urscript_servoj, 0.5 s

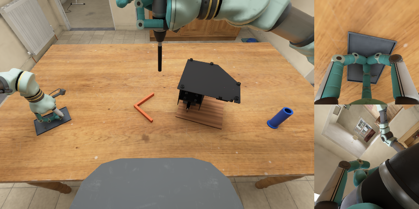R joints 92 38 -70 115 -55 25 46, 427 69 504, 0 100 -1, -99 0 -16, 2, tips 0 0 136, -5 -3 83, 14 -16 80. L joints 92 57 -125 74 -97 68 -110, 509 481 3, 0 -1 -100, -25 -97 1, 0, tips 0 9 131, 7 -4 131, -6 -4 131. Torso joints 327. Base. Camera 103 1 596, 63 -1 -77, -1 -100 0
servoj([1.6090, 0.6674, -1.2130, 2.0148, -0.9644, 0.4364, 0.8090]) # right
rq_move(252) # right
set_thumb([0.000, 0.000, 0.136]) # right
set_index([-0.005, -0.003, 0.083]) # right
set_middle([0.014, -0.016, 0.080]) # right
servoj([1.6087, 0.9875, -2.1849, 1.2843, -1.6891, 1.1887, -1.9154]) # left
rq_move(255) # left
set_thumb([0.000, 0.009, 0.131]) # left
set_index([0.007, -0.004, 0.131]) # left
set_middle([-0.006, -0.004, 0.131]) # left
set_torso([0.327])
set_base([0.000, 0.000, 0.0000])

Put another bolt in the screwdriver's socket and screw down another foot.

servoj([1.6161, 0.6681, -1.2166, 2.0134, -0.9659, 0.4415, 0.8112]) # right
rq_move(248) # right
set_index([0.009, 0.018, 0.023]) # right
set_middle([-0.020, 0.002, 0.021]) # right
servoj([1.6364, 0.9976, -2.1898, 1.3037, -1.6988, 1.2116, -1.9156]) # left
set_thumb([0.000, 0.008, 0.131]) # left
set_index([0.004, -0.003, 0.130]) # left
set_middle([-0.005, -0.003, 0.130]) # left
set_base([0.000, 0.000, 0.0003])
